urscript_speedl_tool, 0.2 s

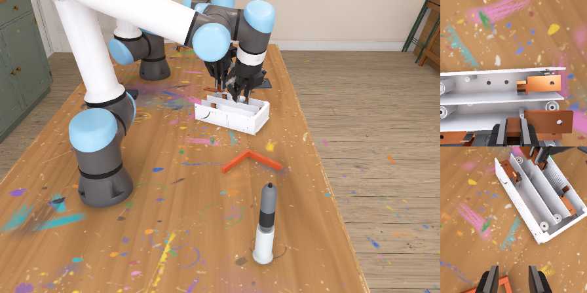R 67 470 974, -10 92 38, 85 -12 52, 32. L 3 534 1196, -2 100 -8, -86 2 51, 12. Camera 1437, 0 56 83, 100 0 0

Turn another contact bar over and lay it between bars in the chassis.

speedl(in_tool([0.036, 0.018, -0.032, 0.38, -0.76, -0.77]), a=5) # right
rq_move(160) # right
speedl(in_tool([-0.029, 0.046, 0.073, -0.06, -0.26, -0.22]), a=5) # left
rq_move(255) # left
